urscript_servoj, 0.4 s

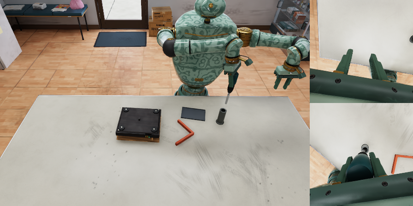R joints 117 1 -82 83 130 -105 60, 481 107 297, 14 21 -97, 84 -54 0, 37. L joints 105 75 -77 113 -131 132 -9, 436 387 242, 0 0 -100, 2 -100 0, 40. Torso joints 243. Base. Camera 1402 -265 991, -73 -2 -68, -3 100 0
servoj([2.0411, 0.0088, -1.4370, 1.4431, 2.2703, -1.8271, 1.0441]) # right
rq_move(169) # right
servoj([1.8379, 1.3172, -1.3399, 1.9722, -2.2906, 2.3091, -0.1554]) # left
rq_move(162) # left
set_torso([0.243])
set_base([0.000, 0.000, 0.0000])

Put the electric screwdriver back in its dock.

servoj([2.0089, 0.0293, -1.4490, 1.4789, 2.2313, -1.8034, 1.0426]) # right
rq_move(191) # right
servoj([1.8378, 1.3179, -1.3397, 1.9731, -2.2903, 2.3090, -0.1550]) # left
